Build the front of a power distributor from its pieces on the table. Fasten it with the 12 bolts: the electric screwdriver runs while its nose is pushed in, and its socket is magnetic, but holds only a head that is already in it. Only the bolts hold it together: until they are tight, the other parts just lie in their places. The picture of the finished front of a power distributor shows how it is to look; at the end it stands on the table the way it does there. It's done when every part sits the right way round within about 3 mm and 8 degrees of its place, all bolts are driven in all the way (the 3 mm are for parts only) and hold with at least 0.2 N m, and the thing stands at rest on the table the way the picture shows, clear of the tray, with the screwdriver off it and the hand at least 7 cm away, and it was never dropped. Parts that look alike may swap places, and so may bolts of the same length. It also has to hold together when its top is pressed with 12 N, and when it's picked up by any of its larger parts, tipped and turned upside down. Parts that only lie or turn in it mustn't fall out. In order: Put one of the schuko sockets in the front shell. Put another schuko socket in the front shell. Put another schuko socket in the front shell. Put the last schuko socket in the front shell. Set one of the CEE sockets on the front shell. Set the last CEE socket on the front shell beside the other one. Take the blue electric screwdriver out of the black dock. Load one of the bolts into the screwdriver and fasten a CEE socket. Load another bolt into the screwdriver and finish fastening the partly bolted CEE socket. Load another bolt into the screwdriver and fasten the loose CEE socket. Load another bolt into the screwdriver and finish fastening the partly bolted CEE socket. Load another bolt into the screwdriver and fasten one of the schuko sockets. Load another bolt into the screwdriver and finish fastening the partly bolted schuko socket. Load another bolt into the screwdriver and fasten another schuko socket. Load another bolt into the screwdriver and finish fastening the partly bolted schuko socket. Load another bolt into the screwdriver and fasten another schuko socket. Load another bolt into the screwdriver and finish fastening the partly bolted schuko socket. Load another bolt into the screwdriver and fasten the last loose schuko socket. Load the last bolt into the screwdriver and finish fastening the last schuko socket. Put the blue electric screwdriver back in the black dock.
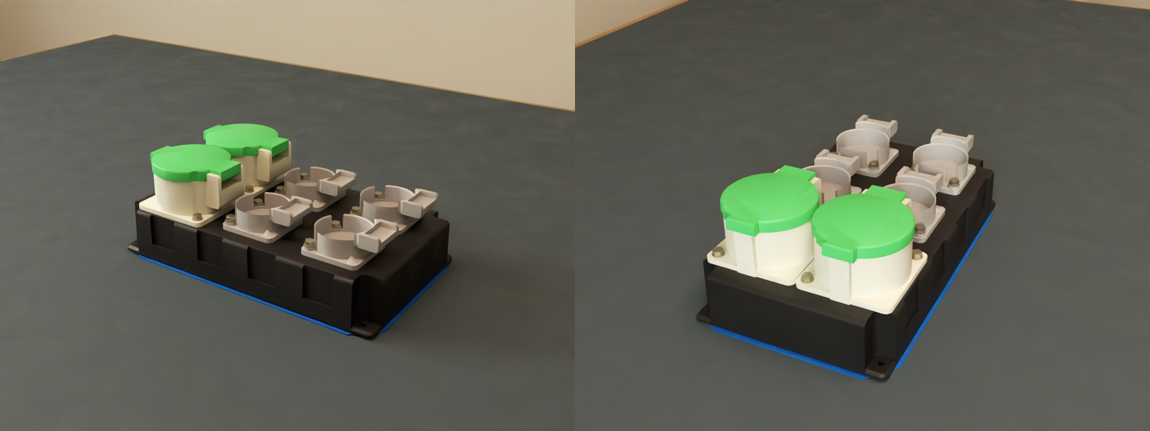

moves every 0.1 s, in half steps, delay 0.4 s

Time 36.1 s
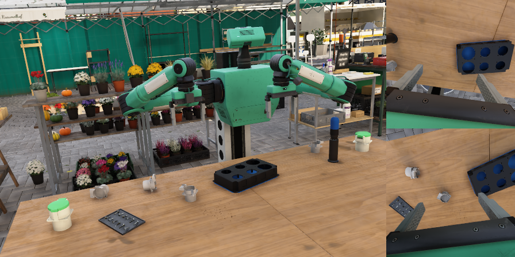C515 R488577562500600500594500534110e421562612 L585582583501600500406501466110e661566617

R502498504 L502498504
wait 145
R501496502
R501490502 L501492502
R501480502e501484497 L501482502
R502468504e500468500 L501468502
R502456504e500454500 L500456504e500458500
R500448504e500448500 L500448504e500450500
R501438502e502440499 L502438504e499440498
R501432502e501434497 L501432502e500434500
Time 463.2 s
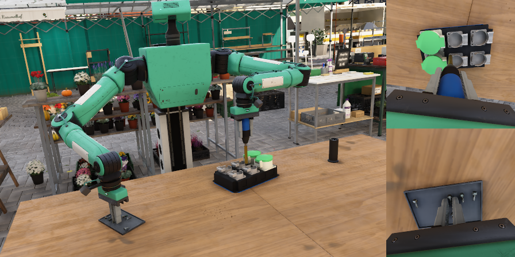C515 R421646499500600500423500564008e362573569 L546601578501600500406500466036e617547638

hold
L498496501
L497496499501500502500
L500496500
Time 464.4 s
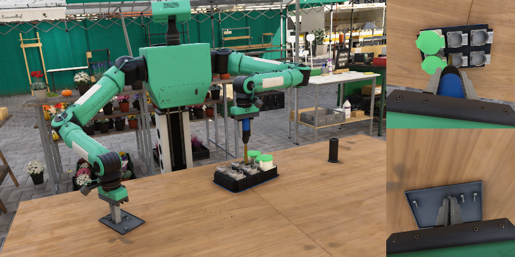C515 R421646499500600500423500564003e362573569 L546601579500600500406500466036e617548638

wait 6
L499500503
L499506503
L499510503
L501510502
L499512503
hold
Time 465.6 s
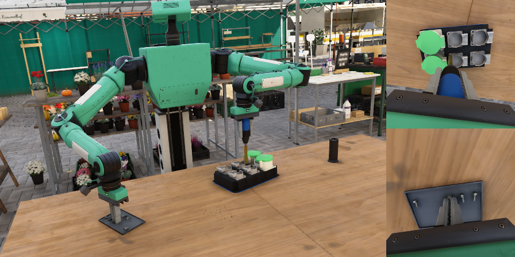C515 R421646499500600500423500564003e362573569 L546601579500600499406500466036e617548638

hold
hold
L502506504
L502508504
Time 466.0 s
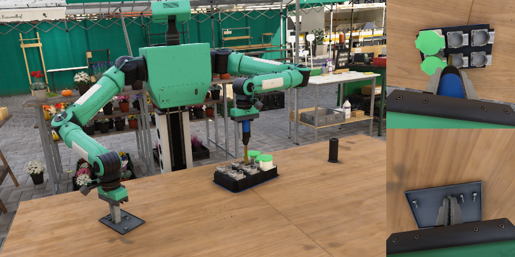C515 R421646499500600500423500564003e362573569 L546603579501600499406500466036e617548638

hold
L502508504
hold
hold
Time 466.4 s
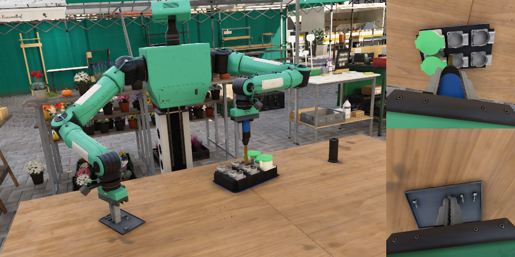C515 R421646499500600500423500564003e362573569 L546603579501600499406500466036e617549638

hold
L501508502
hold
L499508503
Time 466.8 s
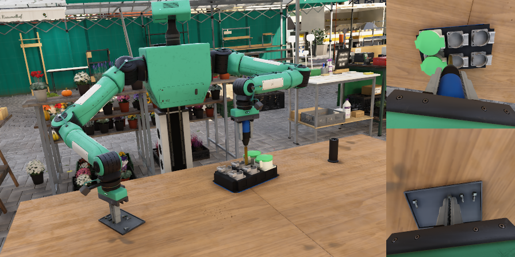C515 R421646499500600500423500564003e362573569 L546603579500600499406500466036e617549638

L499508503
L498508501
hold
hold
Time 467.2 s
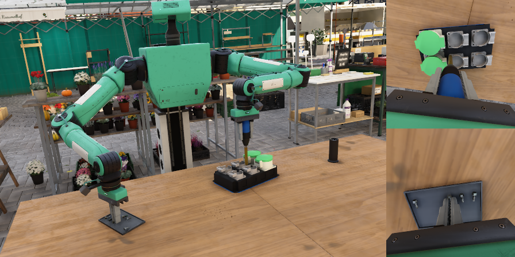C515 R421646499500600500423500564003e362573569 L546603579500600499406500466036e617549638

L498506501
L498508501
hold
L499506503
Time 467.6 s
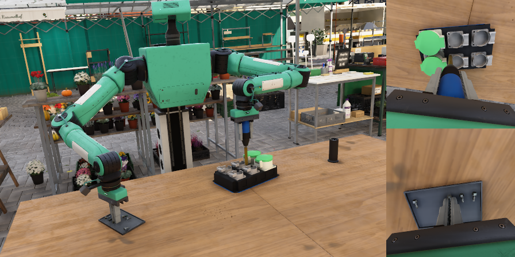C515 R421646499500600500423500564003e362573569 L546604579501600500406501466036e617549638

L499508503
L500508504
hold
hold
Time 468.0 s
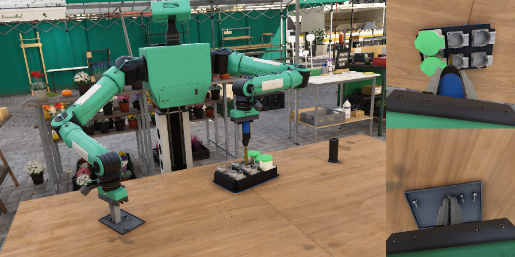C515 R421646499500600500423500564003e362573569 L546604579501600500406501466036e617549638

hold
L501508502
hold
hold
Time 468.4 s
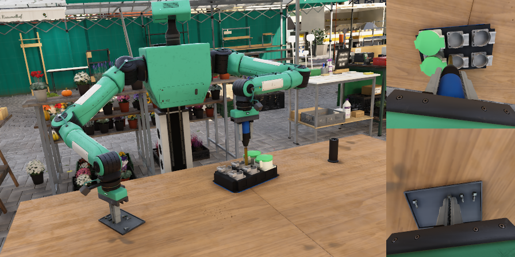C515 R421646499500600500423500564003e362573569 L546604579501600499406500466036e617549638

L499508503
hold
hold
hold
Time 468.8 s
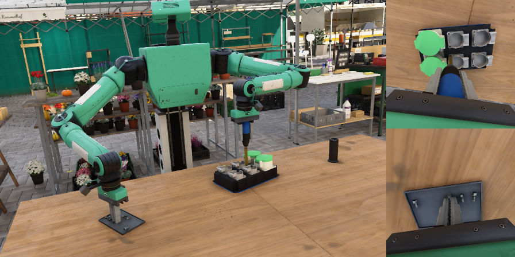C515 R421646499500600500423500564003e362573569 L546604579500600500406500465036e617549638

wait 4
Le462648523
hold
L502510504
hold
hold
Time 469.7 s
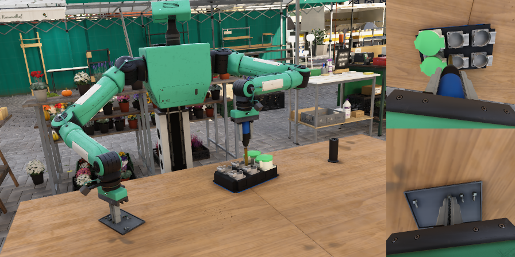C515 R421646499500600500423500564003e362573569 L546604579501600499406500466036e617549638

hold
hold
hold
hold
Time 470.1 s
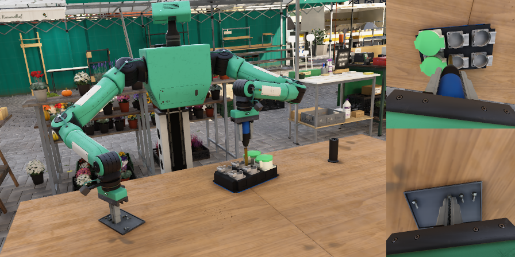C515 R421646499500600500423500564003e361574569 L546604579501600499406500466036e613567641

hold
hold
hold
hold
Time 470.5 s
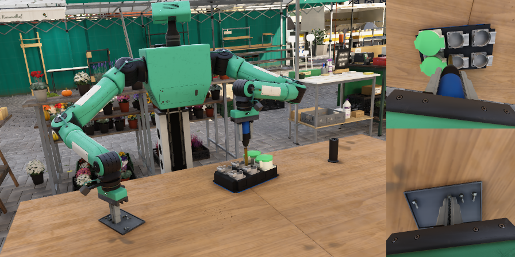C515 R421646499500600500423500564003e361574569 L546604579501600499406500466036e613567641

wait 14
R501498502 L501506502
R501484502 L501492502
R505468504501496497500 L499476503e507474492
R519458514501484490500 L492460498e507456480
R537458530504468482500 L479444491e500442463
R555466541503452473500 L451444474e481448437
R564476545501442465500 L429452459e462450416
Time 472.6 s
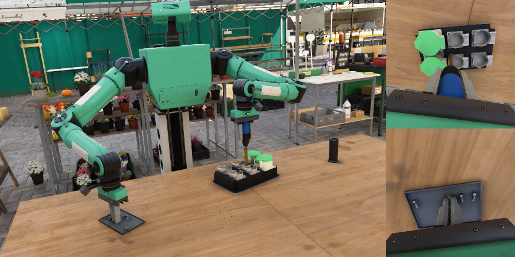C515 R421646499500600500423500564003e361574569 L546604579500600500406500466036e613567641

R565484544497438461500 L414460452e448454405
R562484541494438460500 L411462451
R560482542488438458500 L409466452e433462416
R557480541486440458500 L409464452e430450420
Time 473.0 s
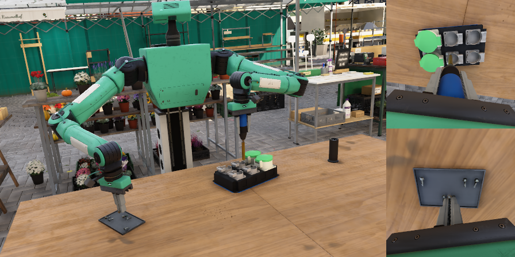C515 R427638504511599503412508546003e358571570 L541595576500600499406500466036e612557633

R556482540480442456500 L411464451
R555484538478444455500 L411466451
R554482536473446455500 L411466451
R554480536470448455500 L413464450e413474443
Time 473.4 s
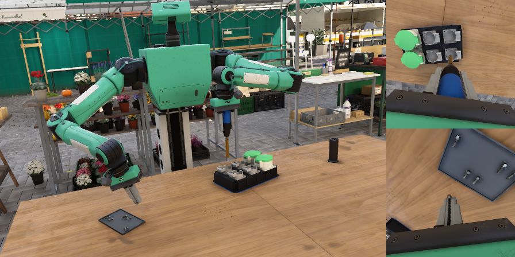C515 R441634513535593510406535503003e356573573 L523588565500600500406500466036e600549615

R553480537468450454500 L417466452
R553480537465454453500 L421470457
R553480537462458452500 L441482468
R554480539459460452500 L464496481
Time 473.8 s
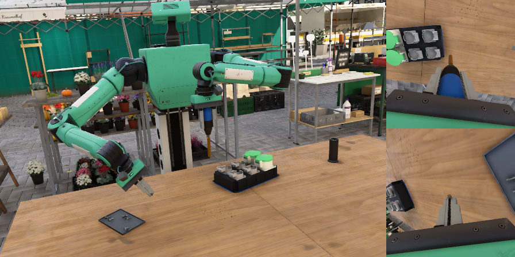C515 R452631520558580515429559461003e354577577 L504581554500600500406500466036e583542600

R554480539457464451500 L489508492
R555480541454468450500 L499510498
R555480542451472449500 L504506503
R559476545451474449500 L502500504500502500500
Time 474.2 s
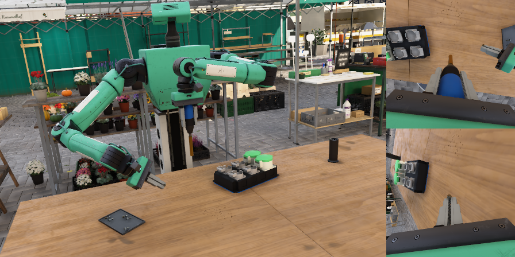C515 R462627527576562520469562428003e355585582 L488576545501600500406501466036e567538591

R565474547450480450500e554560543
R564470545454484454500
R547468536466490468500
R525468520481496483500
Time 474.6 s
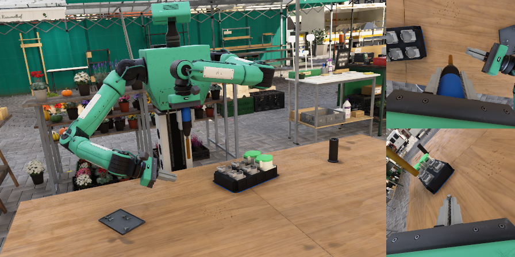C515 R474624535589539523507539408003e360596589 L486578544500600500406500466036e565539591

R509476509
hold
hold
hold
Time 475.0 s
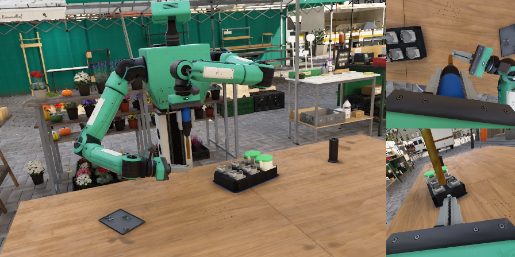C515 R485618543595518525525504403003e369606597 L486578544500600500406500467036e565538591

hold
hold
hold
hold
hold
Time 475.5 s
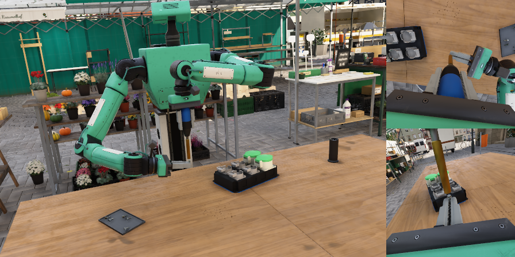C515 R486615544596516525525500403003e369606597 L486578544500600500406500467036e565538591

hold
R502498504499500498500
hold
hold
R499496503
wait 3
L502498504
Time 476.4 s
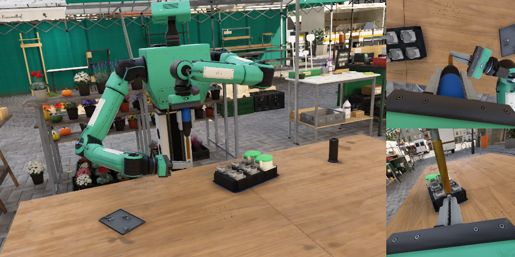C515 R487615544596515525525500403003e369607597 L486578544500600500406500467036e565538591

L502504504
L502510504
L502510504
L502508504
L501508502
L501508502
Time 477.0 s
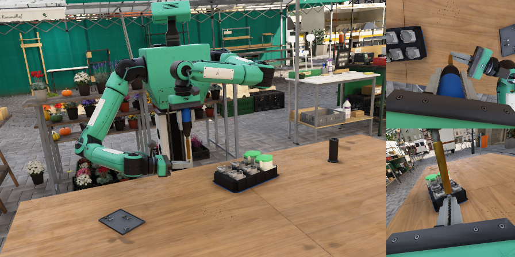C515 R486615544596515525525500403003e369607597 L486579544500600500406500467036e565539591

L501506502
hold
hold
L499504503
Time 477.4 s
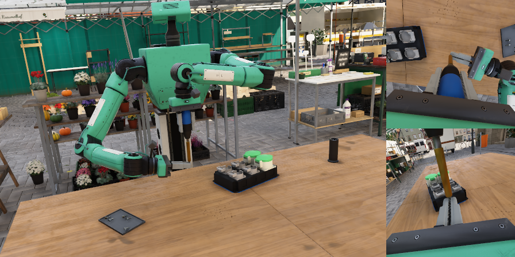C515 R486616544596515525525500403003e369607597 L486581544500600500406500467036e565540591

hold
hold
L501502502
hold
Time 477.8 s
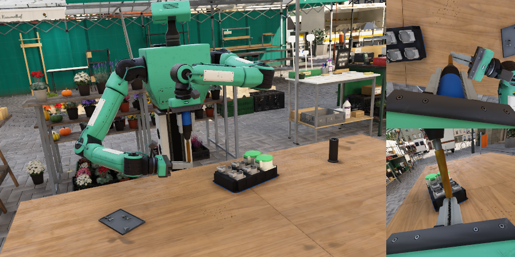C515 R486615544596515525525500403003e369606597 L486582544500600500406500467036e565540591

hold
hold
L502500504
hold
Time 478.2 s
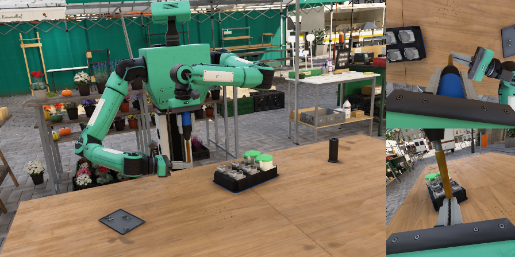C515 R486615544596516525525500403003e369606597 L486582544500600500406500467036e565540591

hold
L501500502
hold
R501496502
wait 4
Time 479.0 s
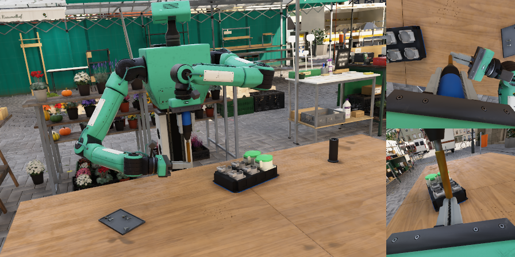C515 R486615544596516525525500403003e369606597 L486582543500600500406500467036e565540591

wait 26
R502496504500500500515
R502496504500500500510
hold
hold
R491498500 L502486504
R477496496 L502470504
R464498484509502509500 L505452504
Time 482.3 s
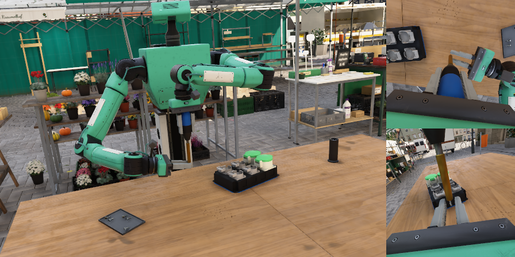C515 R487615544596516525525500403013e369606597 L486582543500600500406500467036e565541591

R455506468525506525500 L512436509e509460500
R454512454537512539500 L526420513e523430505
R455516452546516546500e475446450 L539408517e535420513
R458516453548520549497 L549406523e543418520
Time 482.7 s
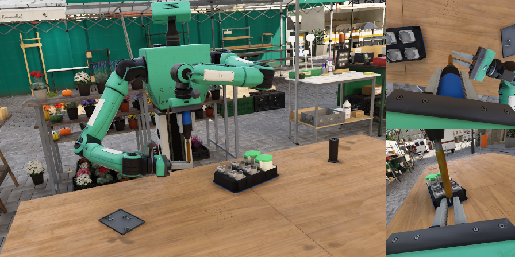C515 R484615544596515525525500403013e368606597 L487580543500600500406500467036e565540591

R461520455548524549506 L559414529e551418531
R462512452545530548500 L572418531e560426538
R463518459543532549500 L583438539e570442548
R464514460541536548500 L592458543500498500500e578452558
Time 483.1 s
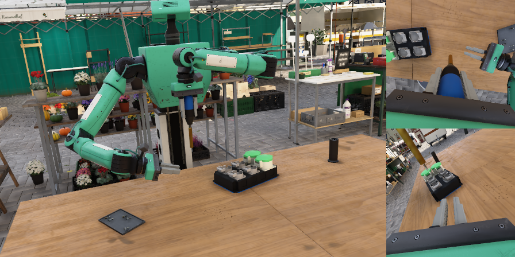C515 R475617535592531524515529405013e362596590 L491565545500600499406500467036e570527592

R464516460540540547500 L598476544
R465512462537542546500 L599490546
R465514462534544545500 L598504544
R464514460530548545500 L595522543e573522565
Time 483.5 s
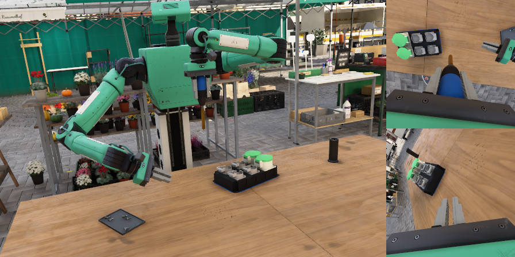C515 R467621525581554522482558421009e359586581 L505550551500600499406500467036e583512600

R464512460528550546500 L587540541
R463510461524552544500 L575560536
R463512461523556542500 L560578531
R460512460519558542500 L548590524
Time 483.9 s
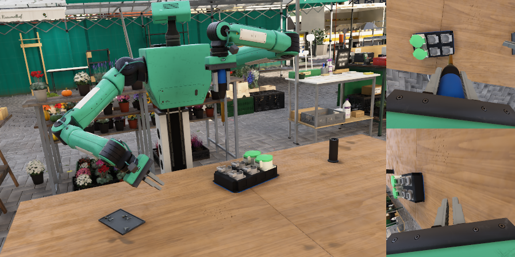C515 R459625517565574517442564449009e359578574 L525548560500600499406500466036e599511613

R461510458515558540500 L536594519e527546533
R459510454511560540500e531490474 L532596517
R456512453508562539500 L529598516e517546527
R453514453502562537500 L527594515
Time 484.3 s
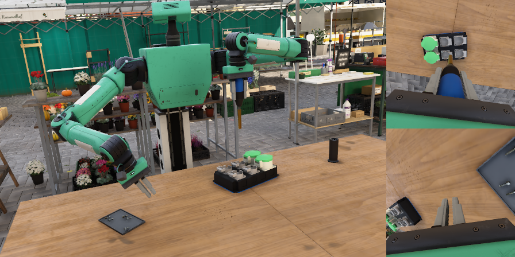C515 R452628508545588512412546488009e362573569 L541560567500600499406500466036e612519626

R453512448499560535500 L520576512e508548518
R457520455499552530500 L513566511
R467524466498536522500 L506546506
R480524481497520511500 L501526502
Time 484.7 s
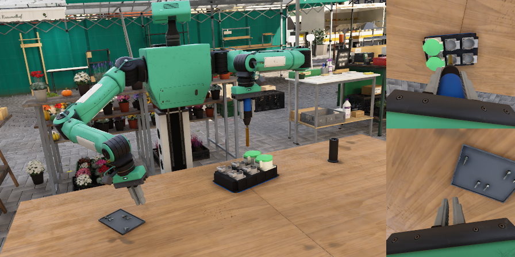C515 R443631498522597506407519532009e367571563 L548581571500600500406500466036e617529633

R492520493 L498508501
R498514501498502501500
hold
hold
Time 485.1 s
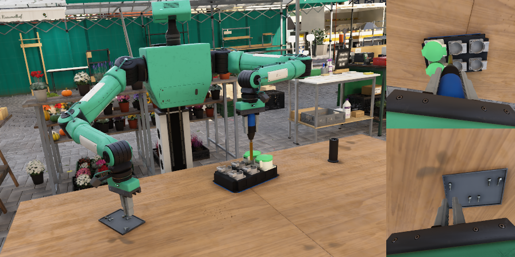C515 R435635489502600501422501563009e374569560 L551596572500600500406500466036e618537636

hold
hold
hold
hold
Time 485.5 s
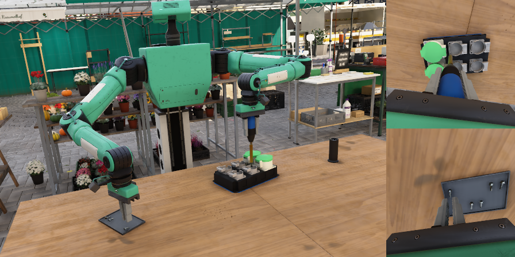C515 R434638488500600500425500566009e375570560 L551597572500600500406500466036e618538636

hold
hold
hold
hold
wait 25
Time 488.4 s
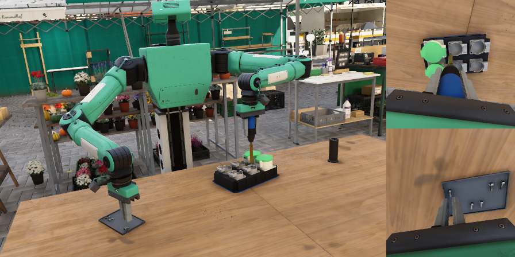C515 R434638488500600500425500566009e375570560 L551597572500600500406500466036e618538636

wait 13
R499500503
R499508503 L501500502
R497514504 L500506500
R498516505501500502500 L501508502
R498516505 L501508502
R499514503 L501508502
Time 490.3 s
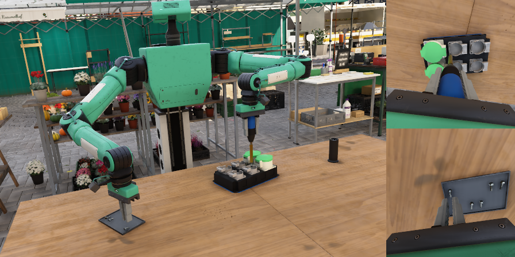C515 R434638488500600500425500566009e375570560 L551597572500600500406500466036e618538636

R499512503 L499508503
R501510502 L500502500
R501510502 L500498500
R498506505 L501496502
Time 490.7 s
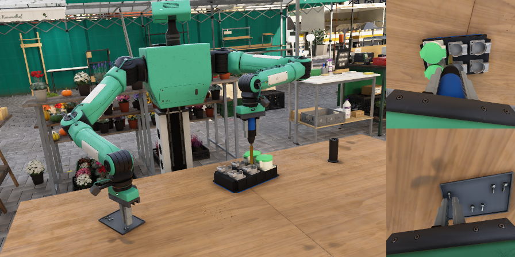C515 R433642488500600501425499566009e376571560 L551599572500600500406500466036e618539636

R497502506
R497500506 L500496504
L498496505
R499500503 L497496504
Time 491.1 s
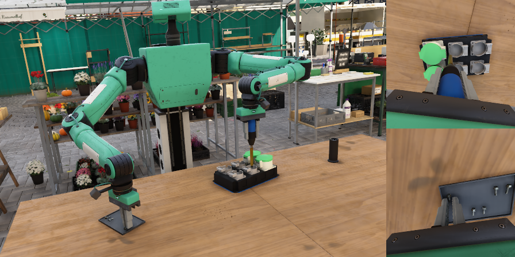C515 R433645488500600501425499566009e377572560 L551601571500600500406500466036e618540636

R499502503 L496496502
R499502503 L497496499
R501502502
L500496500
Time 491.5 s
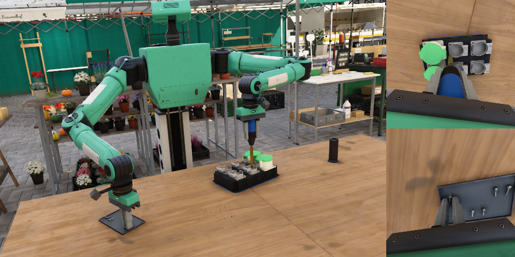C515 R433646489500600501425499566009e376573561 L551601572500600500406500466036e618540636

R501500502500500500492 L503496501
hold
L499496503
L499496503
